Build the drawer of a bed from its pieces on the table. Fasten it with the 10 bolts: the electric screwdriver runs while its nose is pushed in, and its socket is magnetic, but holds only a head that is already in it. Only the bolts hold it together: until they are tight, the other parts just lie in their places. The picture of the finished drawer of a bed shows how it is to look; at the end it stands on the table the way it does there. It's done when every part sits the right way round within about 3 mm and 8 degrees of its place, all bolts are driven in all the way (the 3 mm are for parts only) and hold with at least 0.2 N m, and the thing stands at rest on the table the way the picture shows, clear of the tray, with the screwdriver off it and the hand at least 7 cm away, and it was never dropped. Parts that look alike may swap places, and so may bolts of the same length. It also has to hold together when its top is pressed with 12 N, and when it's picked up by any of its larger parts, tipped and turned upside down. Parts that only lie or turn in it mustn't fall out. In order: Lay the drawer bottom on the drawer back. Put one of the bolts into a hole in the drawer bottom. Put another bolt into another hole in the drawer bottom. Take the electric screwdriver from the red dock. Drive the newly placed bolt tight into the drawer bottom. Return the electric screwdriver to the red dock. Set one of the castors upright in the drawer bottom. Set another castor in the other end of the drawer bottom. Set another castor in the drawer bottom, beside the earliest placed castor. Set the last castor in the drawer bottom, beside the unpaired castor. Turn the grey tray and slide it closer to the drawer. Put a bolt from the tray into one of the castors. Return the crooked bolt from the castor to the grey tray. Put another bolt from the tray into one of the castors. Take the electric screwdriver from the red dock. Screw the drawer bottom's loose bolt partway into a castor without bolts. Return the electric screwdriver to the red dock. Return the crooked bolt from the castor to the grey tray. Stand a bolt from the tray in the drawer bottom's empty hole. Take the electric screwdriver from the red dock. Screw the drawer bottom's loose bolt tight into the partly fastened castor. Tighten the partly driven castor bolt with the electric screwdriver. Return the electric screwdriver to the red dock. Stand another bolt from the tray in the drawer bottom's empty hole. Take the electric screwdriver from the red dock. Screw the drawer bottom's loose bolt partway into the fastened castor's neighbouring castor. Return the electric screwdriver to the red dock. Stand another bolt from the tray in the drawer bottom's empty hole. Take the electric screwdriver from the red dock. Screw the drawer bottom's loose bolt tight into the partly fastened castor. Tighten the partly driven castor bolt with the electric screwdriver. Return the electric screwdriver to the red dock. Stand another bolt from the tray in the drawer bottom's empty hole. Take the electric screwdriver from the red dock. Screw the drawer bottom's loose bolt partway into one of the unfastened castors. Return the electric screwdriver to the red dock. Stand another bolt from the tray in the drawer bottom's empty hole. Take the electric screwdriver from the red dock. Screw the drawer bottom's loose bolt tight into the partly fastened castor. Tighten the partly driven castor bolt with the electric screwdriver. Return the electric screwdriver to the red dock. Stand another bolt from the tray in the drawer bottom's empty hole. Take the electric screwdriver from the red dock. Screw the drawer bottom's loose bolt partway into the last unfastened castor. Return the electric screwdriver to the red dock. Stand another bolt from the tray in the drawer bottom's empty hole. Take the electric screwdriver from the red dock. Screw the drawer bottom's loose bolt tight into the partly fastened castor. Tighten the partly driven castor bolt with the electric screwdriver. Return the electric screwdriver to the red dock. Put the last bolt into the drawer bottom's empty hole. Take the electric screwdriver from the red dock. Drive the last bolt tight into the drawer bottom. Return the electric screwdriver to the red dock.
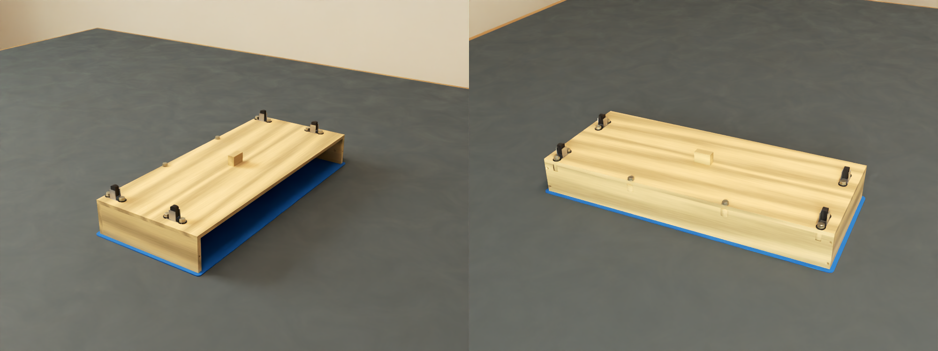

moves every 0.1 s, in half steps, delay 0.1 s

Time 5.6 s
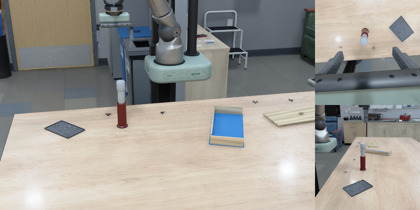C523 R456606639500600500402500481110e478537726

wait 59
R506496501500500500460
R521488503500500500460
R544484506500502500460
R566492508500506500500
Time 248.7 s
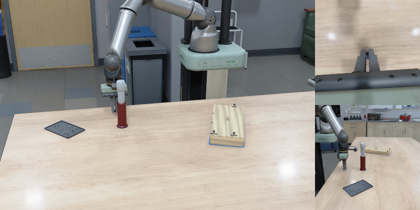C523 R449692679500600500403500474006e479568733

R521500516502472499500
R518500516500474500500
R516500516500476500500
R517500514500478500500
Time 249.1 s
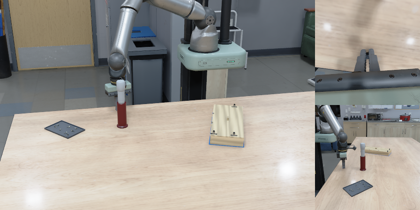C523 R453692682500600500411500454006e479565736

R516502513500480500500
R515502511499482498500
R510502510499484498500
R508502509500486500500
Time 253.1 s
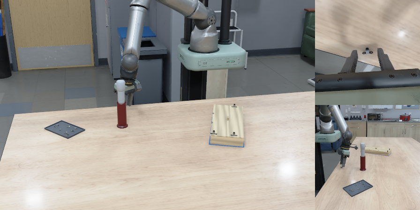C523 R458689688481596523425500434044e492559720

R498492501526500522500
R500492497526500522500
R500492497526500522500
R499492498525500521500
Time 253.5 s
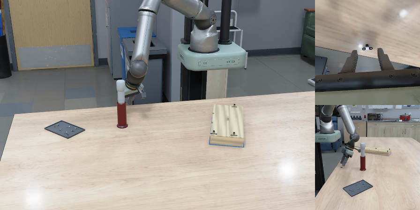C523 R458688688468587538424501435044e498561711

R500492500525500521500e527532457
R502492499526500522500
R502494499526500522500
R503494500525500521500
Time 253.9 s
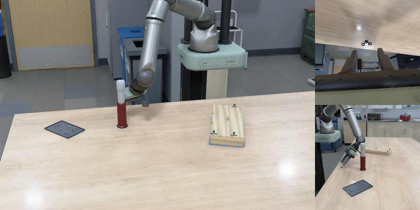C523 R458686688454571553424500435044e505568701

R501492502525498521500
R502494499524498519500
R503496497521500516500
R502498499516500513500
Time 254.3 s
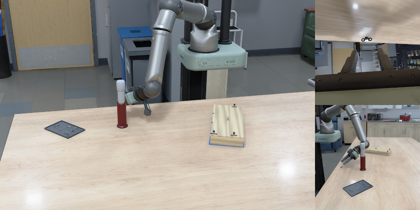C523 R458684688444550566424501434044e513579691

R500502500509500508500
R500502500504500505500
hold
hold
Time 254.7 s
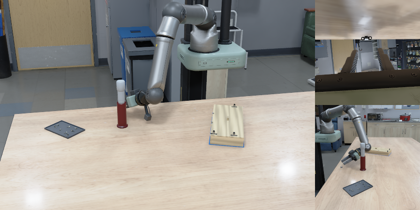C523 R459684687441543569424501435044e515582690

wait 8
R497506503500500500476
R494514508
R490522510
R490522510
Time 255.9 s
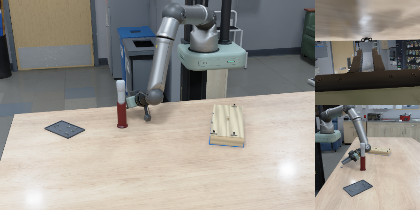C523 R458686689441543569424501435020e514584690

R494522508
R497520503
R500516500
R502510499
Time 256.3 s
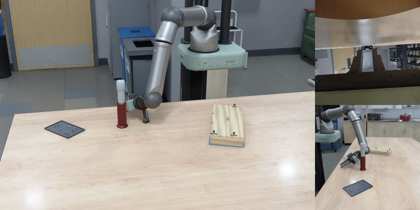C523 R456691690441543569424500435020e513588689

R502506499
hold
hold
R500502500500500500480
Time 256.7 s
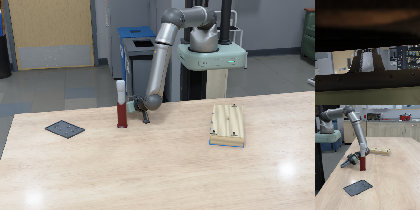C523 R456692690441542569424500435020e513589689

hold
hold
hold
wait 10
R504492499
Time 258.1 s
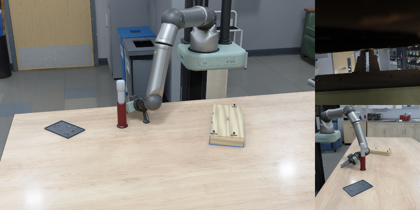C523 R457692690441542569424500435006e513589689

R512474498499498498500e501466507
R529462497496490495500
R547466497491480489500
R556474495487476487500
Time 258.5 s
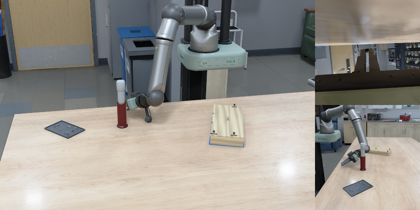C523 R461686689438546564428501430006e516577690

R550482495487472485500
R546490493489470483500
R545492494488472482500
R546492496488472482500e513444525
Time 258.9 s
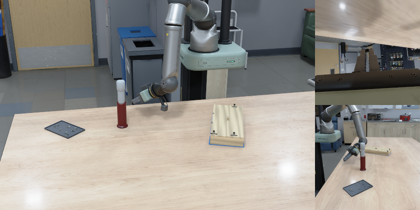C523 R472683688433559545445501416006e522562694

R546492496489470480500
R545494494492470481500
R545494494492472481500
R543494496493472479500
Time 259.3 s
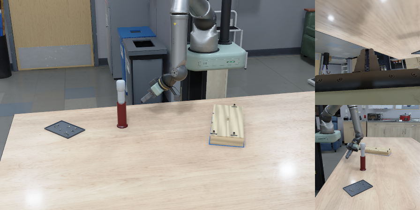C523 R481681687434570527463501407006e524554698

R540494495493470479500
R542494494496470480500
R545494494498470478500
R545494494498470478500
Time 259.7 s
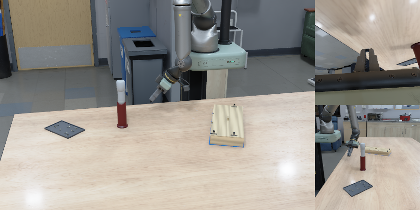C523 R492680686442581508488501401006e527543705

R543494496498472478500
R542494494501472479500
R542494494502470477500
R543496493502470477500
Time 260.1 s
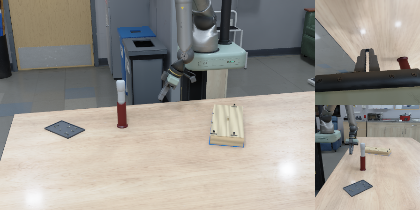C523 R502678684456590496511501401006e527537711

R543496493503470479500e494484521
R544496490505470481500
R543496493506472479500
R545494494508472478500
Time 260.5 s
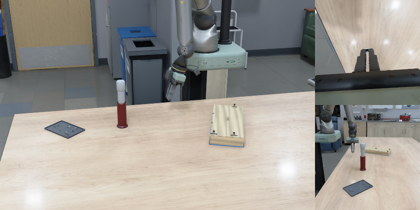C523 R512678683472596491533501406006e527534715

R543494493509470480500
R543494493510470481500
R546496493510470481500
R546496493510470481500
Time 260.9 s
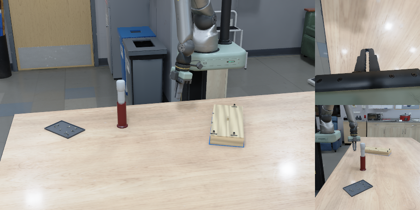C523 R521676681488599494553501415006e520534719

R543496493512470483500
R543496493514470483500
R543496493514470483500
R542496491516470484500
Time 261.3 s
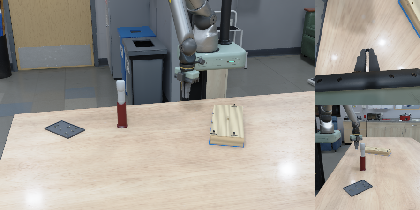C523 R531675680502600503571501430006e508540721

R543496493517470486500
R545498492517470486500
R545498492517470489500
R545498492518470490500
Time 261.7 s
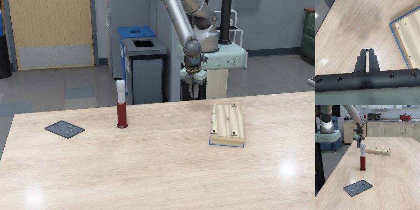C523 R541674678510598517586500448006e503548717

R548498492518470490500
R549498493519470492500
R549498493519472492500
R553500492518476493500
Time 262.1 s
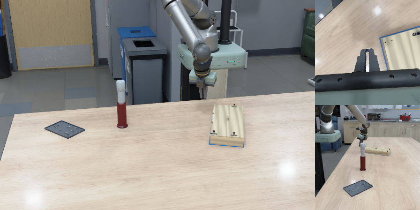C523 R550674677511594531594500467006e504555710

R556502493515480496500e527538454
R549508493509486498500
R532518495504492499500
R516516497
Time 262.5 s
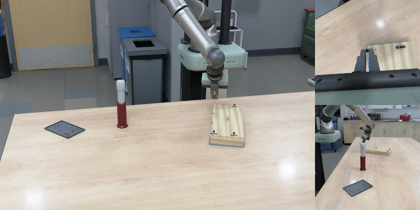C523 R563675676508590543598500482006e510564700

R506508498
hold
hold
hold
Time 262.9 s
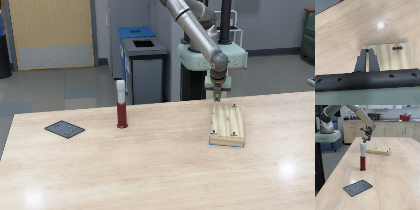C523 R564677675508590543599500483006e511565699

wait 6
R500502500
R500514500
R500524500
R500524500
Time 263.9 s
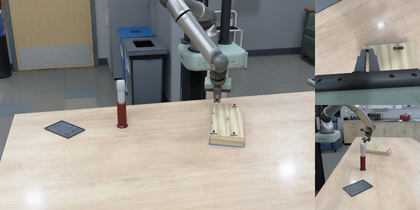C523 R564679675508590544599500483006e511567698

R500520500
R500514500
R500508500
hold
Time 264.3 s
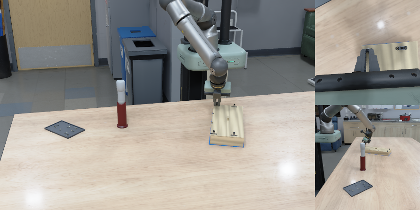C523 R564683675508590544599500483006e511569697

hold
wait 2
R502500499500500500528
hold
R500500500
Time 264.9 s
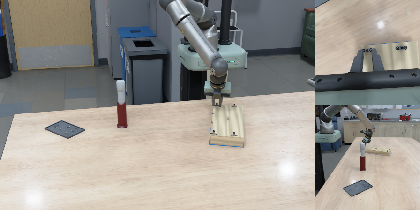C523 R564683675508590543599500483034e511569697

hold
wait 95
R499494498
R497476500
R487458497498504501540
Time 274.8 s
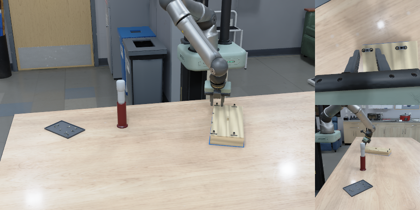C523 R564680675508590543599500483034e511567698

R462450492497512503540
R441450489496520501540
R436458485496528501536
R440466484494532502500e463474549
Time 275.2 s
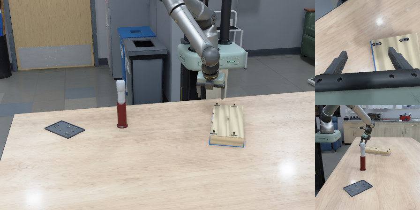C523 R553670673513591539595500469110e505558707

R440472484493534504500
R439476486493536504500
R439478486494536502500
R439476486495534504500
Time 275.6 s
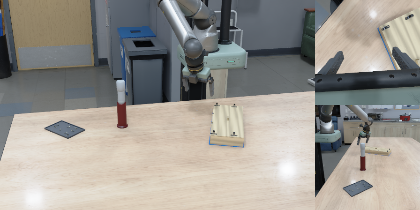C523 R540664669520593530583500444110e499553717

R439476486494534505500
R439474486495534507500
R439476486495534507500
R440478484495536507500
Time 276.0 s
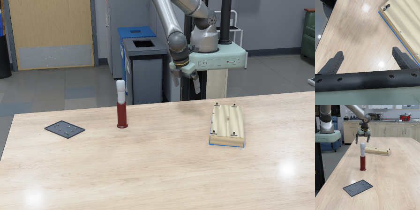C523 R526659666522595520566500425110e497548725

R440478484495536507500
R440476484495534507500
R440476484495534507500
R440476484498534507500
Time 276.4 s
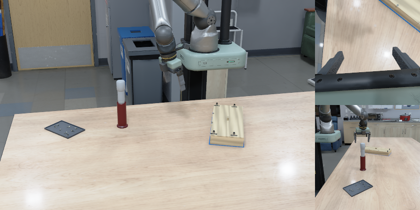C523 R513653662522597510543500410110e496544730

R440476487498534507500
R440478487498534507500
R440476487499534508500
R442478486499534508500
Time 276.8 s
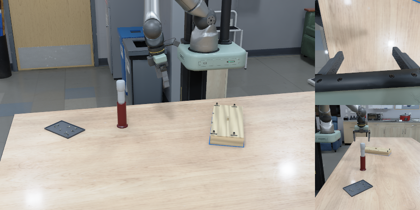C523 R500648659518598504518501402110e497542733

R440478484499534508500
R436476485499536508500
R438476484499536508500
R439478486502534509500e499504496
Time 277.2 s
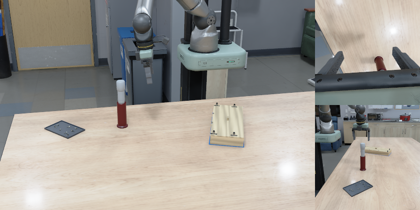C523 R486643656513599499490500400110e498540733

R440478484502534509500
R442478483502534509500
R442476483502534509500
R439478483504534507500
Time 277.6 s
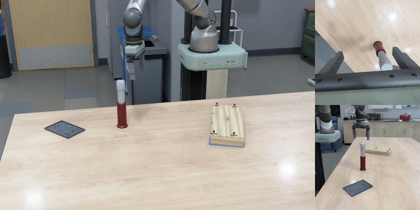C523 R473638652506600498465500407110e499542730

R434480482504534507500
R432480484502532506500
R433482485502524506500
R439486486503516503500
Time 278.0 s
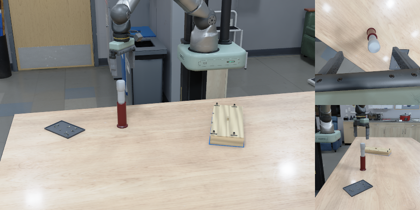C523 R458633648501600500444501417110e497547725

R454498489501508502500
R469506494
R485504497
hold
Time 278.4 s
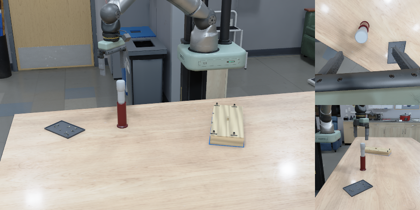C523 R451633647501600500441501419110e495553722

hold
hold
hold
B500493500
B500480500
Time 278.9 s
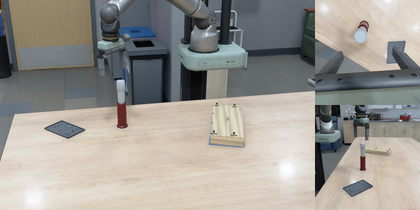C523 R450633646500600500441501419110e494552722

R497502500500502500500 B500465500
B500453499
B500445499
B500442499
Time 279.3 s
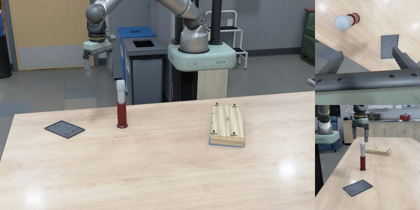C523 R431633643500600500440500420110e475552719

B500441500
B500444500
B500451500
B501461499
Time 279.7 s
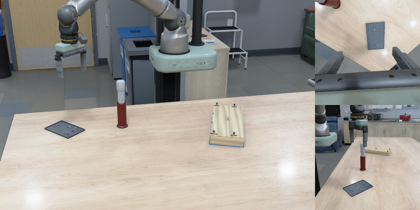C523 R406633639501600500440501420110e451552714

B501473499
B499487500
hold
hold
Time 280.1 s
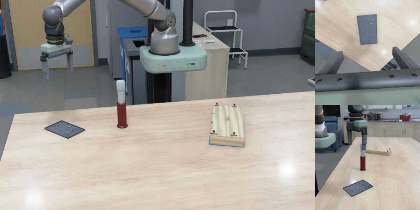C523 R399633637501600500440501420110e443552713

hold
hold
hold
hold
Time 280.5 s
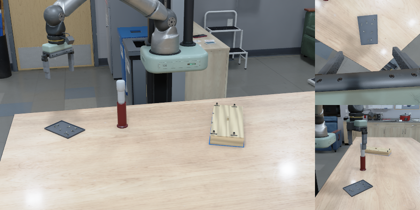C523 R400633637501600500440501420110e444552713

hold
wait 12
R500504500
R500522500
R500544500
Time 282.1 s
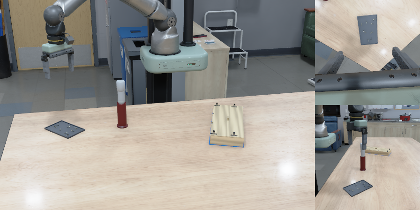C523 R399634637500600500440500420110e443553713

R500568500500498500500
R500586500
R500594500
R502598499
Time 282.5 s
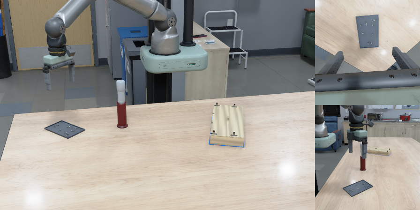C523 R399650637501600500441501419110e441560710

R500598500
R498594501
R500584500
R500574497
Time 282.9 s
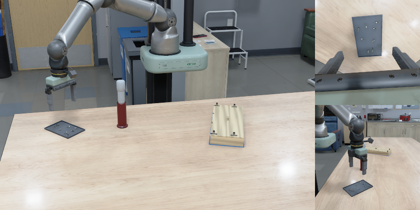C523 R399671637501600500441501419110e438570706

R500556497
R500538500
R500518500
hold
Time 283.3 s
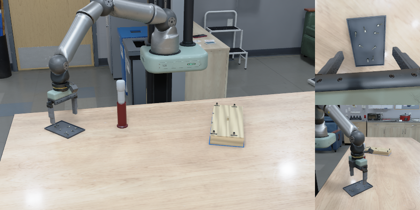C523 R399682637501600500441501420110e437576704

hold
hold
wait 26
R499512498
R497530500500502500500
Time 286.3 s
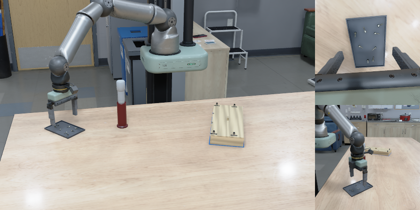C523 R399683637500600500441500419110e437577704

R497538500
R497536500
R498532501
R498526501
